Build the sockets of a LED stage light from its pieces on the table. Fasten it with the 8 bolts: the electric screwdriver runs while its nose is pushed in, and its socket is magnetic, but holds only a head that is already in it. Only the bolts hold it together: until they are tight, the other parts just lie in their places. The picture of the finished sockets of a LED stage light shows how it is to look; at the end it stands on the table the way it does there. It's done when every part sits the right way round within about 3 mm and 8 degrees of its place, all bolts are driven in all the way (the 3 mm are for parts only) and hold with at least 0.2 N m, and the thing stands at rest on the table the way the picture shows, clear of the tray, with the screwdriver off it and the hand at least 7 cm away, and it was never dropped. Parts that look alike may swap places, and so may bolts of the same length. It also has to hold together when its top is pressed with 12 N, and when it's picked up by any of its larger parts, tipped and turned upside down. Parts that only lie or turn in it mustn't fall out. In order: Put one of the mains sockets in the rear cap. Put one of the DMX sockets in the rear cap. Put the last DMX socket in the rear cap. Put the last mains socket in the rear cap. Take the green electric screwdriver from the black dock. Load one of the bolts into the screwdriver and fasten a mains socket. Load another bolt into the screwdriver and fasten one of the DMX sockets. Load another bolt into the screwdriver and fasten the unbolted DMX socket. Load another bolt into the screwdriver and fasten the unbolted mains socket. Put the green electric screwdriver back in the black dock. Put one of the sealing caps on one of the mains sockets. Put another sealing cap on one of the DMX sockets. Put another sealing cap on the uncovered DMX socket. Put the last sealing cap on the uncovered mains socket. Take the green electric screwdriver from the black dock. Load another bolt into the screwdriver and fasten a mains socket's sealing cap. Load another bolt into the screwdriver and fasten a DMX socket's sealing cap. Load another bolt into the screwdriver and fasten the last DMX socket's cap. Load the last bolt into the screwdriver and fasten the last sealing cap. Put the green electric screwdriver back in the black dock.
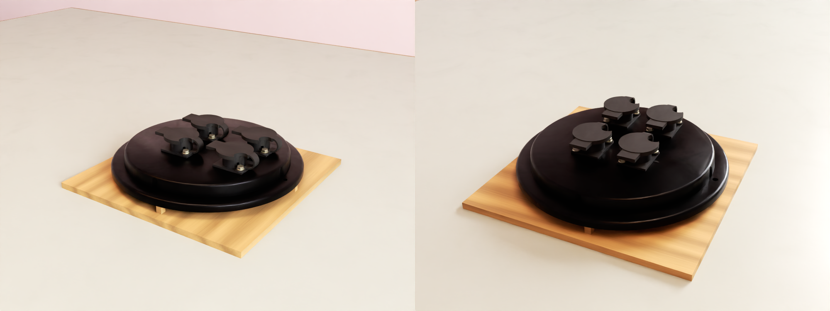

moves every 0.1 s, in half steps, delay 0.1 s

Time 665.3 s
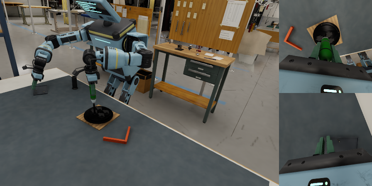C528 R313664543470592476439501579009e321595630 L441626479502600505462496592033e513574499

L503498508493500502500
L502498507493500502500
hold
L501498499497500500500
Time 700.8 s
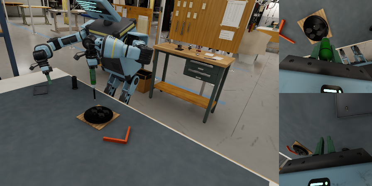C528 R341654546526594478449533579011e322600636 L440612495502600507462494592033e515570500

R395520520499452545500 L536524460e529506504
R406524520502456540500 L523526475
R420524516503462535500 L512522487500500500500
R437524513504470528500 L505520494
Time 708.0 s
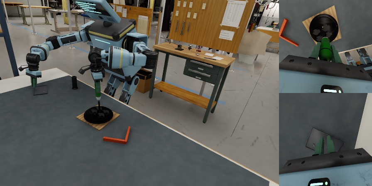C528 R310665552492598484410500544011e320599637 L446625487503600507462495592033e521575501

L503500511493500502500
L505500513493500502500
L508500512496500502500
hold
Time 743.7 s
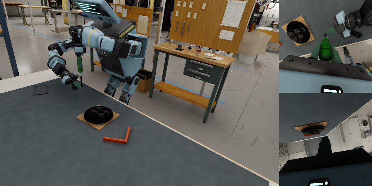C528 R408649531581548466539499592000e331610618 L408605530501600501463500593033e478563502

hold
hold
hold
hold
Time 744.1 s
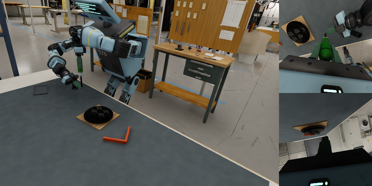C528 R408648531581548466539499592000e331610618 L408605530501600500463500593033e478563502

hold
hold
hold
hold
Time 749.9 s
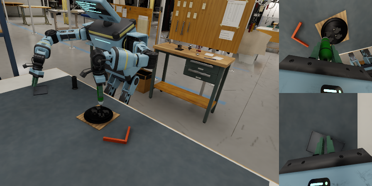C528 R310664553480593469415500553010e317587643 L453623469503600509462493592033e520575501

L500502500
L500504500
L500504500
L500504500
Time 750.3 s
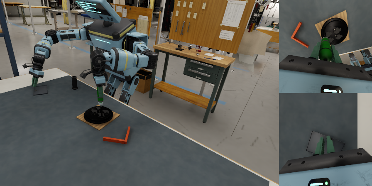C528 R310664553480593469415500553010e317587643 L453624469503600509462493592033e520575501

L500504500
L499504499
L499502499
L500502500
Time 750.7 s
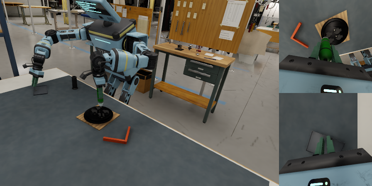C528 R310664553480593469415500553010e317587643 L453625469503600509462493592033e519576501

L500504500
L500504500
L500498500
hold
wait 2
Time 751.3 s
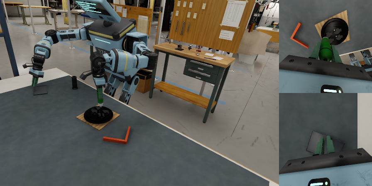C528 R310664553480593469415500553010e317587643 L453625469502600509462493592033e519576501

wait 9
L501498501
L502498504496500502500
L502498510493500502500
L502500510492500500500
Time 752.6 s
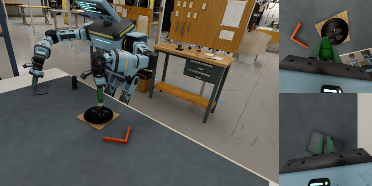C528 R310664553480593469415500553010e317587643 L453625470502600506462495592033e521576501

L502500510492500500500
L505500507493500502500
L507500504493500502500
hold
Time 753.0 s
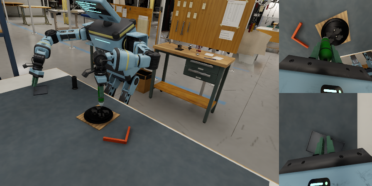C528 R310664553480593469415500553010e317587643 L454625472500600502462499593033e525576502

L503502500
L500502503
L499502507
L499502507
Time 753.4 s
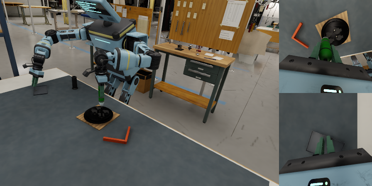C528 R310664553480593469415500553010e317587643 L454625473500600500462500593033e525576502

L500502503
L497502497
L497502494
L496502496
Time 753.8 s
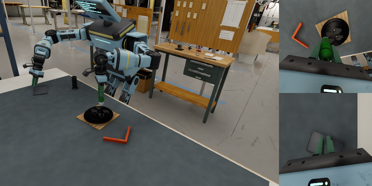C528 R310664553480593469415500553010e317587643 L454625472501600501462500593033e524576502

L499502499
L503502500
L506502500
hold
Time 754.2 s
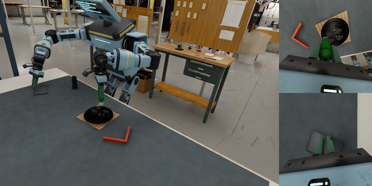C528 R310664553480593469415500553010e317587643 L454625472500600501462499593033e525576502

hold
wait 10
L500500497
hold
L500500497
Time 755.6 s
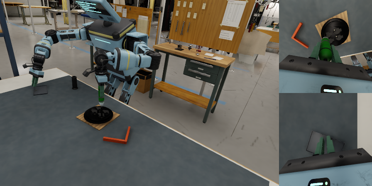C528 R310664553480593469415500553010e317587643 L454625472500600501462499593033e525576502

L499500499
L499500504
L502500510
hold
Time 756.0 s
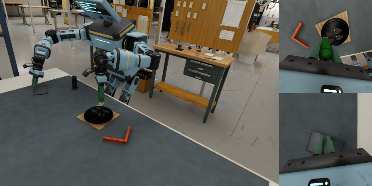C528 R310664553480593469415500553010e317587643 L454625473501600500462500593033e525576502

L500500503
L494500500
L490502499
hold
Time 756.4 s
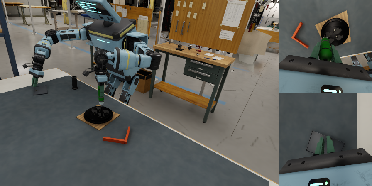C528 R310664553480593469415500553010e317587643 L454625473501600499462501593033e524576502

hold
L500502500
L504502498
hold
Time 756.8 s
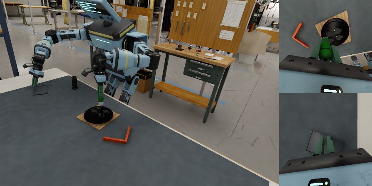C528 R310664553480593469415500553010e317587643 L453625473502600500462501593033e524576502

hold
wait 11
L500502500
L503502500
L504502498
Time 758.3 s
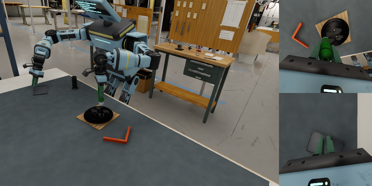C528 R310664553480593469415500553010e317587643 L454625473501600500462500593033e524576502

L501504499
L499506499
L499508499
L500508500
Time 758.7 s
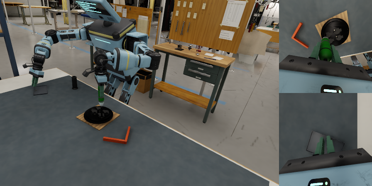C528 R310664553480593469415500553010e317587643 L454626472501600501462500593033e524576502

hold
hold
L500506500
hold
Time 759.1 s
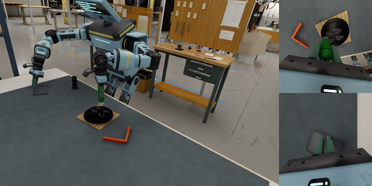C528 R310664553480593469415500553010e317587643 L454626473501600500462500593033e524577502

hold
L501506499
hold
hold
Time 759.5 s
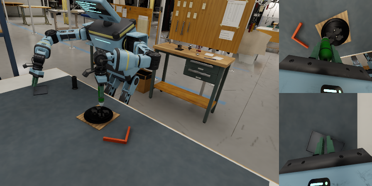C528 R310664553480593469415500553010e317587643 L454626473501600500462500593033e524577502

L500508500
hold
hold
L501506499
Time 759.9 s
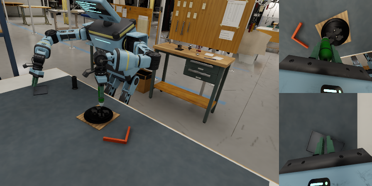C528 R310664553480593469415500553010e317587643 L454626473501600500462500593033e524577502

hold
hold
hold
hold
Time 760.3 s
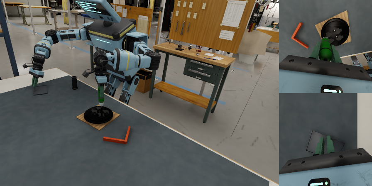C528 R310664553480593469415500553010e317587643 L454626472501600501462500593033e525577502

L500508500
hold
L500506500
hold
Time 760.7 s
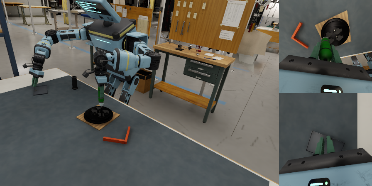C528 R310664553480593469415500553010e317587643 L454626473501600500462500593033e524577502

hold
hold
L501506501
hold
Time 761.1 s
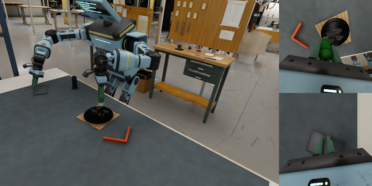C528 R310664553480593469415500553010e317587643 L454626473501600500462500593033e525577502

hold
L501508499
hold
hold
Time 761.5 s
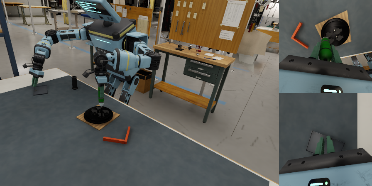C528 R310664553480593469415500553010e317587643 L454627473500600500462500593033e525577502

hold
L500506500
hold
hold
